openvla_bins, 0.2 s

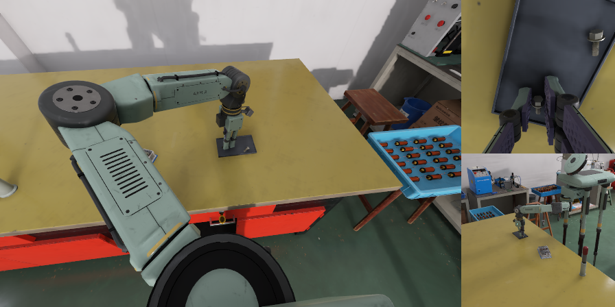R -12 -43 702, -9 66 75, 44 70 -57, 14. Base. Camera 540, 0 -63 -77

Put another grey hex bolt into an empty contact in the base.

128 125 125 128 128 128 18 128 128 128
